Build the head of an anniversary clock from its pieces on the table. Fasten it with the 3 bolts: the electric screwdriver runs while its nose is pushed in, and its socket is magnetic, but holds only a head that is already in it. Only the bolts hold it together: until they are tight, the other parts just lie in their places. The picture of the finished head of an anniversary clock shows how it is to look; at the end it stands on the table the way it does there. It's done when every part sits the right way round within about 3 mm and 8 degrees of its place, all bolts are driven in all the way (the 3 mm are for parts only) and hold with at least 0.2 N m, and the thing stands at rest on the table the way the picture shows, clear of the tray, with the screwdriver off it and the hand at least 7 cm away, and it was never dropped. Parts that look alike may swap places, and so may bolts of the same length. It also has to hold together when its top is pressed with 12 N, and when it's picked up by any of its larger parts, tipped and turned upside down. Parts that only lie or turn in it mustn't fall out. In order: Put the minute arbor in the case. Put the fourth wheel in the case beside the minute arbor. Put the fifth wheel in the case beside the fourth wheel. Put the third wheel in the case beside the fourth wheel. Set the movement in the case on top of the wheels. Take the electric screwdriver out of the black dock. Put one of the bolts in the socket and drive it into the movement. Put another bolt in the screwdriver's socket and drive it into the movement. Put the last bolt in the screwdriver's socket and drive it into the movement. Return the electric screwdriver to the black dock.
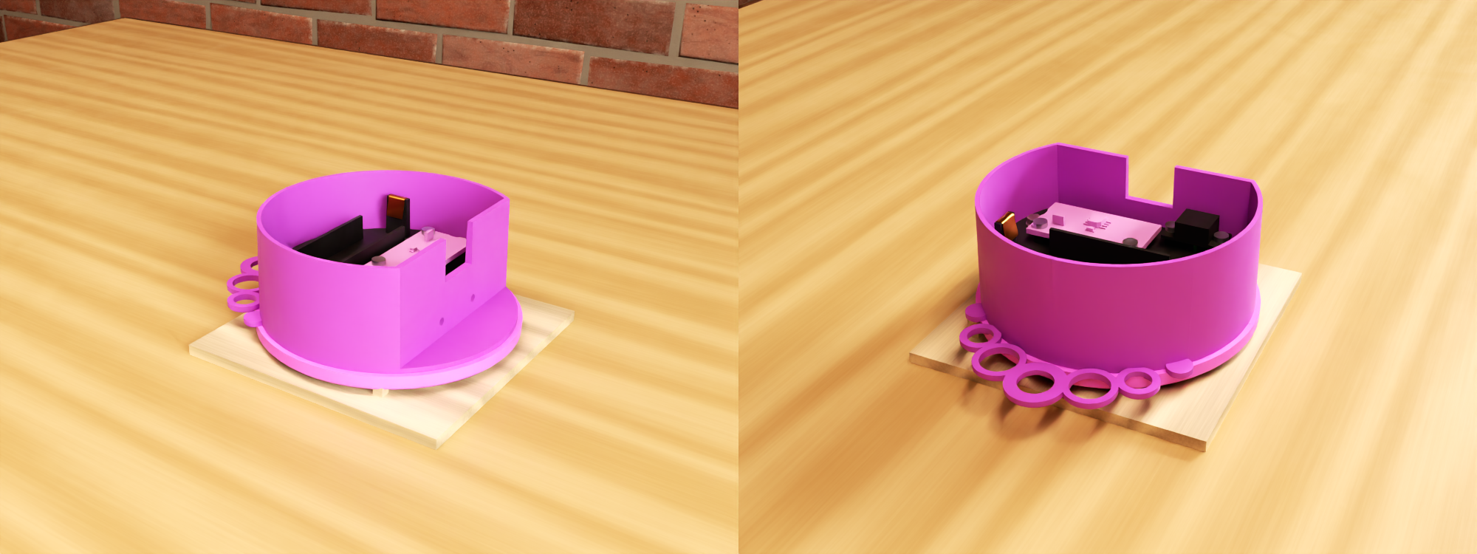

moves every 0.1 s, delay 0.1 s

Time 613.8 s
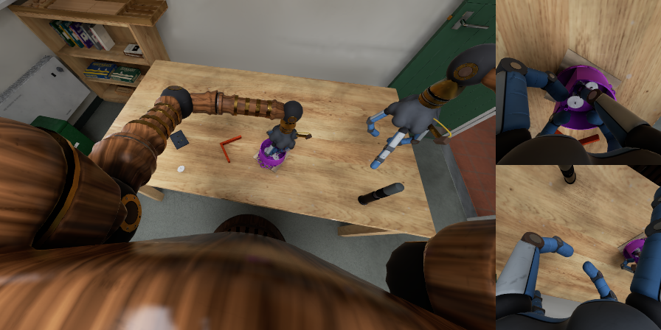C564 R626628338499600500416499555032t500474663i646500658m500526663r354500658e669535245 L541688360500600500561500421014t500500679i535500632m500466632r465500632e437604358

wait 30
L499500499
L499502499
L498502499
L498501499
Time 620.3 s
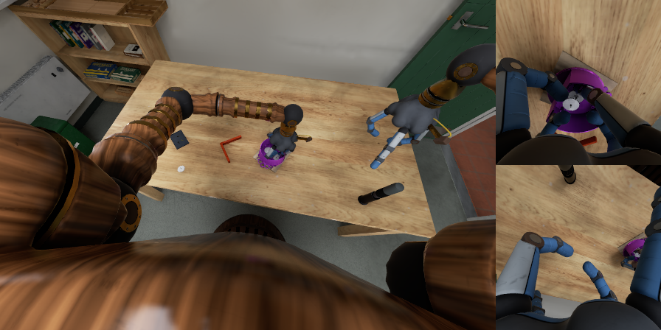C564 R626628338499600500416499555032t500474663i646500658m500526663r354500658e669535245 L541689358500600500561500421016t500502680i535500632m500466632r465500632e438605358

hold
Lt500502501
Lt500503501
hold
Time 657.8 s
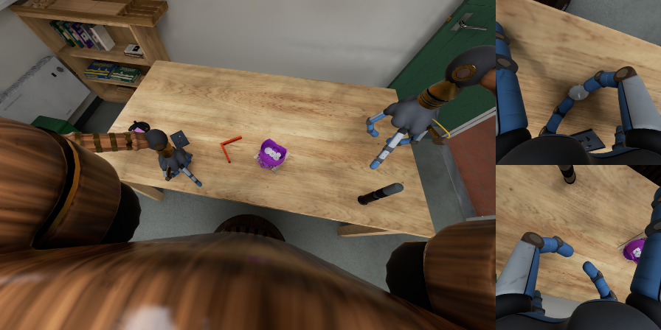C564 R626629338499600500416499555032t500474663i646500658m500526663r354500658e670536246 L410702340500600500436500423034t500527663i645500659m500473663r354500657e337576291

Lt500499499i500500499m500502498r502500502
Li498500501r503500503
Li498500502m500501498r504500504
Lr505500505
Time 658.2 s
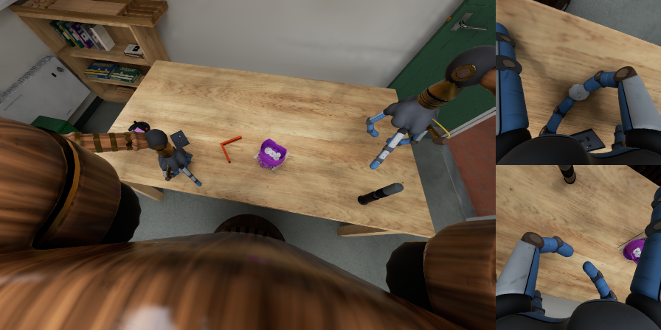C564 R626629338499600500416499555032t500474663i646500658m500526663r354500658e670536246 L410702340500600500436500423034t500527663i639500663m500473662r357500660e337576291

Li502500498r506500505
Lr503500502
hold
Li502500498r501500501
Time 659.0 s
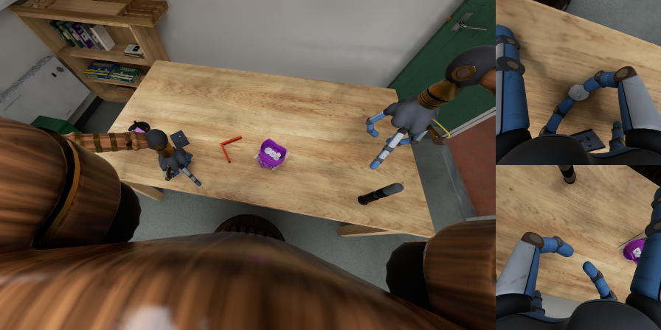C564 R626629338499600500416499555032t500474663i646500658m500526663r354500658e670536246 L410702340500600500436500423034t500527663i636500666m500473662r363500665e337576291

Lr500500499
L500498499t500497498i502500498m500504498r505500503
L500497499i499500500r508500505
L499494499i499500501r507500505
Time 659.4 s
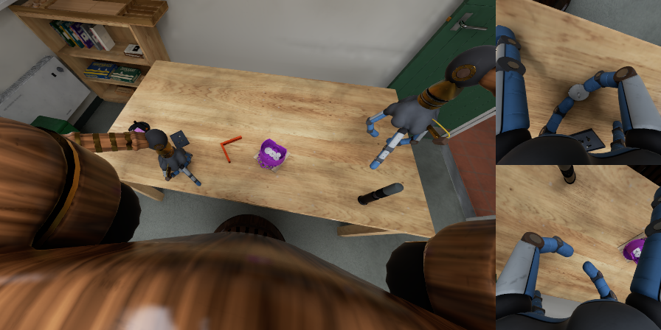C564 R626629338499600500416499555032t500474663i646500658m500526663r354500658e670536246 L410702340500600500436500423034t500527662i633500668m500473662r367500667e337576291

L499490499i501500500r506500504
L500484499i501500499m500505498r506500504
L500479500r507500504
L500480500i497500502r506500503
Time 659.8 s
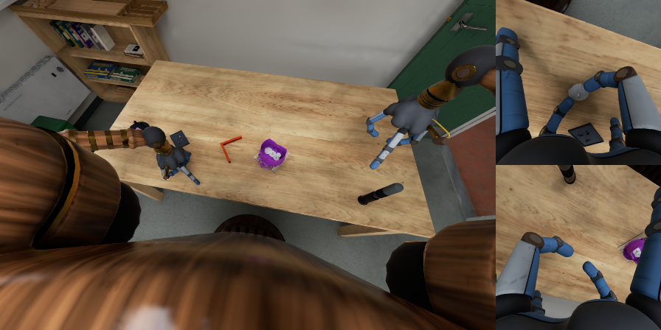C564 R626629338499600500416499555032t500474663i646500658m500526663r354500658e670536246 L410695340500600500436500423034t500527662i632500668m500473663r375500672e336571290

L500485499i495500503r504500502
L500491499m500505497
Li497500502r501500501
Li496500502
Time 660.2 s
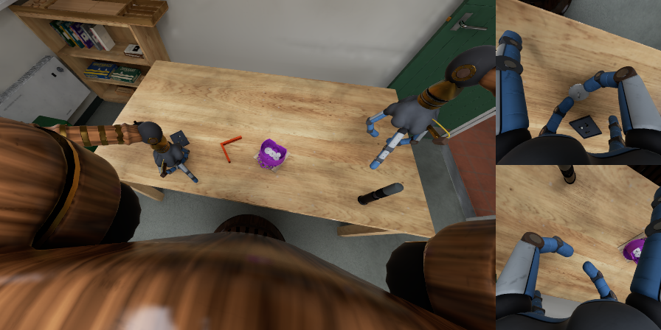C564 R626629338499600500416499555032t500474663i646500658m500526663r354500658e670536246 L410691340500600500436500423034t500527662i628500671m500473663r378500674e336568290

hold
hold
Li497500501
Li497500501
hold
hold
hold
hold
L500499499
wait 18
Lt500497499
hold
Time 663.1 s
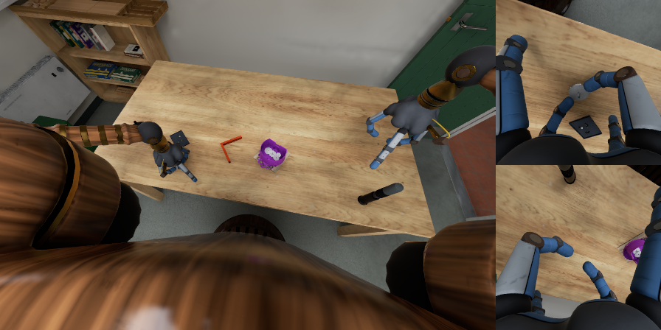C564 R626629338499600500416499555032t500474663i646500658m500526663r354500658e670536246 L410691340500600500436500423034t500527663i621500674m500473663r379500674e336568290

hold
Lt500497498
Rt500498502m500502502
Rt500481512m500519512
Rt500453519m500542518
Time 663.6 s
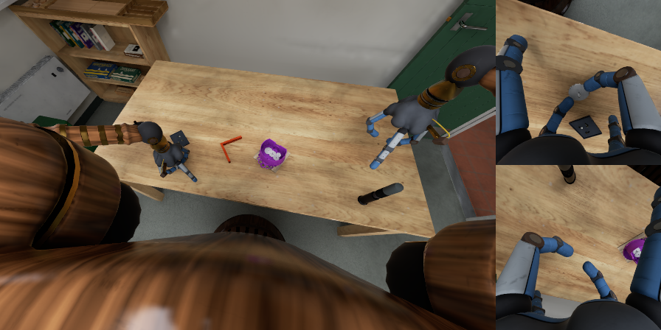C564 R626629338499600500416499555036t500472665i646500658m500527665r354500658e670536246 L410691340500600500436500423034t500527663i621500674m500473663r379500674e336568290

Rt500439515m500570514
Rt500445503m500564503
Rt500463496m500541496
Rt500480496
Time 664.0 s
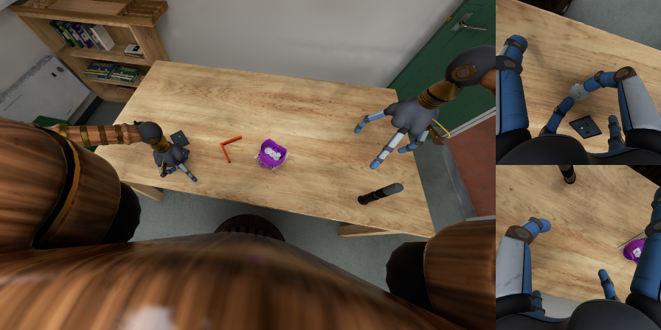C564 R626629338499600500416499555177t500403682i646500658m500600682r354500658e670536246 L410691340500600500436500423034t500527663i621500674m500473663r379500674e336568290

Rt500492498
hold
hold
hold
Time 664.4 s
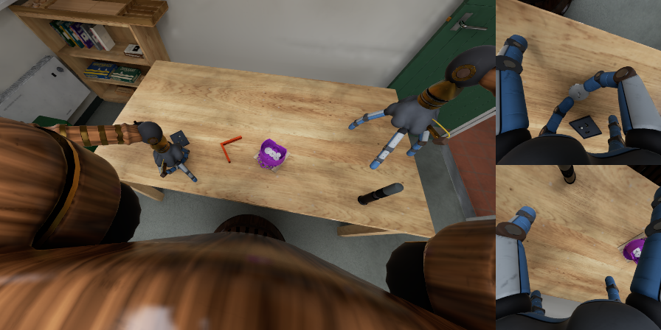C564 R626629338499600500416499555196t500391679i646500658m500609679r354500658e670536246 L410691340500600500436500423034t500527663i621500674m500473663r379500674e336568290

hold
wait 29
Lm499505497
hold
hold
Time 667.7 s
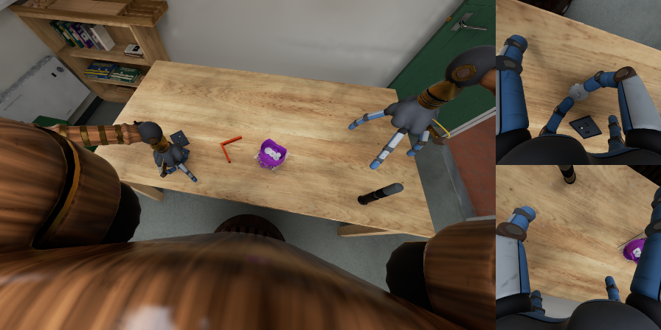C564 R626629338499600500416499555196t500390679i646500658m500609679r354500658e670536246 L410691340500600500436500423034t500527663i621500674m500473663r379500674e336568290

Lm500505497
Lm501505497
hold
hold
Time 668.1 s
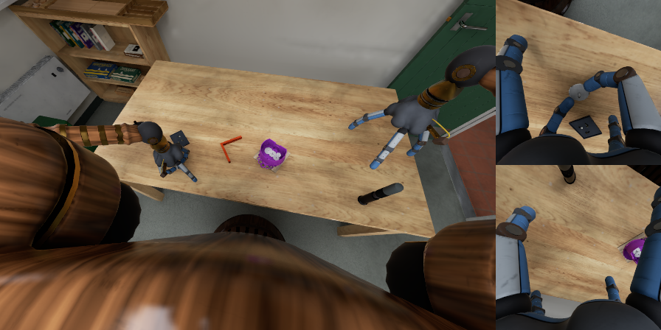C564 R626629338499600500416499555196t500390679i646500658m500609679r354500658e670536246 L410691340500600500436500423034t500527663i621500674m500473663r379500674e336568290

hold
hold
Rt500502500m500499500
R496500500500500501500t500508500m500493500 L500498499e501496504
R491501500500499503500t500512500m500488500 L500495499500500499500
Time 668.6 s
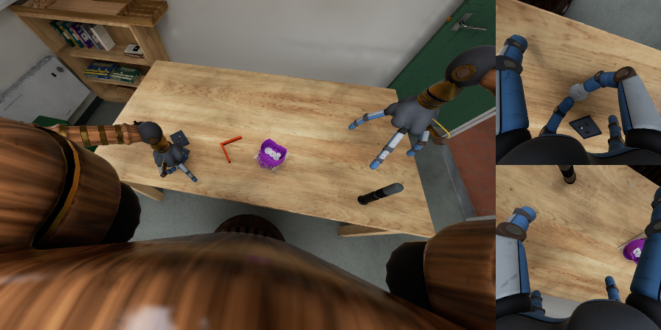C564 R625629338498600500416499555193t500394679i646500658m500606679r354500658e670536246 L410691340500600500436500423034t500527663i621500674m500473663r379500674e336568290

R483503500501498507500t500511500m500489500 L504491500499499497500
R475505501502497510500t500507500m500489500 L509487502499498494500
R466507502504497514500t500505500m500489500e504526499 L516482503498496489500
R458508503504496517500t500505500m500489500 L523479504497495484500
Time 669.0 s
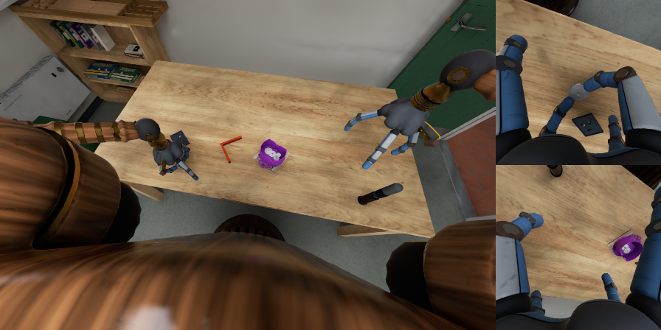C564 R614632339484599502415485551165t500406679i646500658m500591679r354500658e671545245 L414687340509600498439504421034t500527663i621500674m500473663r379500674e335566288

R453508503505496519500t500506500m500489500 L531479506495494480500
R451509504506495519500t500507500m500489500e502546499 L537480507494492476500
R451509504506495520500t500508500m500489500 L540479509493491473500t500496497
R450510504506496520500t500508500m500489500e497550500 L541479510492492472500
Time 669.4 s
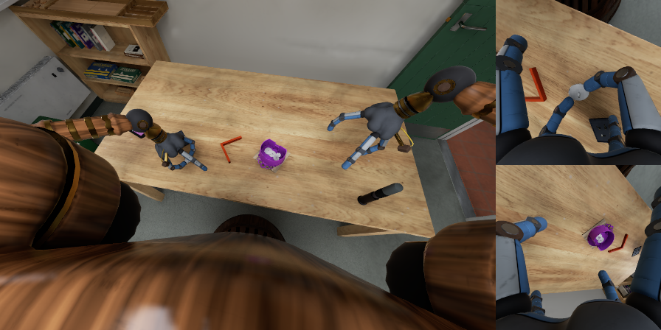C564 R595634342461592507419462544146t500414679i646500658m500579679r354500658e672557245 L428678343537593493450513415034t500527663i621500674m500474663r379500675e334568283

R450509504506496520500t500508500m500489500 L542478510491493472500
R450510504507496520500t500508500m500488500e491555500 L542479509490493472500t500497498
R451511504507497520500t500508500m500488500 L543480509489493472500
R451511503507497520500t500508500m500488500e485559498 L543480509488494472500
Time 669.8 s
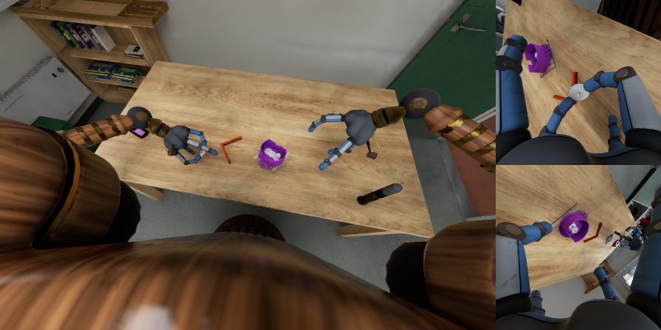C564 R570640344433573512433434534118t500425679i646500658m500563679r354500658e669587245 L450668348574565487468517407034t500527663i621500674m500473663r379500675e337592277

R450511502508497520500t500509500m500487500 L544480509488495473500
R450511503508497519500t500511500m500487500 L544481508488495473500
R450510503508498519500t500512500m500487500e471560498 L543481507488496473500e531556501
R450510504508498519500t500513500m500487500 L542482507488497474500
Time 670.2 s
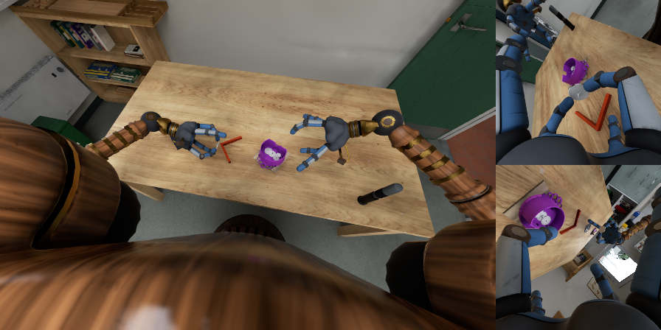C564 R547643346414550515454414522090t500439679i646500658m500548679r354500658e659612245 L469658352594529484480509402034t500527663i621500674m500473663r379500675e348616277

R449511504508499519500t500513499m500487499e460560497 L536484506489498478500
R449512504508499519500t500513499m500487499 L529487505491499482500
R450510504509499519500t500513500m500487500e451556496 L521491503494500487500
R451510503508500518500t500512500m500488500 L514495501496500492500
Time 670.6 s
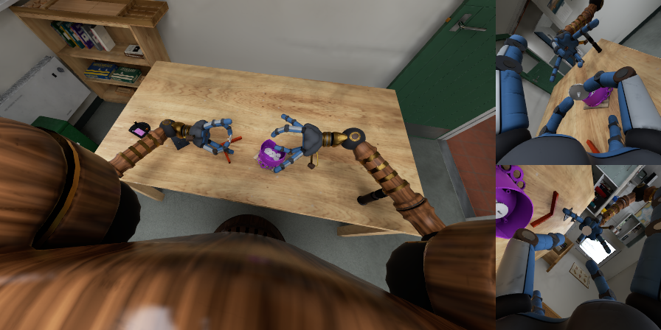C564 R525647349404521517480403510057t500456679i646500658m500532679r354500658e640638244 L482651354598501483483501402034t500527663i621500674m500473663r379500675e360632279

R455509503506500515500t500512500m500495500 L507497500498499496500
R459507504505500511500t500512500m500495500
R464506504504500508500t500512500e468522506
R470504504502501505500t500503498i499500501m500493497r501500501
